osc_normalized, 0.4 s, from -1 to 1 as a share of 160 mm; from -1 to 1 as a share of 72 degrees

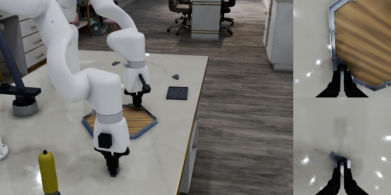R 500 -324 30, 0 0 -100, 100 -5 0, 7. L 467 102 53, 0 0 -100, -77 -64 0, 7. Camera 814 -1153 620, -22 89 -39, 97 23 -2

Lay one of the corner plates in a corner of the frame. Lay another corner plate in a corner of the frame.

[0.000, 0.000, 0.000, 0.000, 0.000, 0.000, 0.99, 0.004, 0.004, -0.055, 0.000, 0.000, 0.000, 0.99]
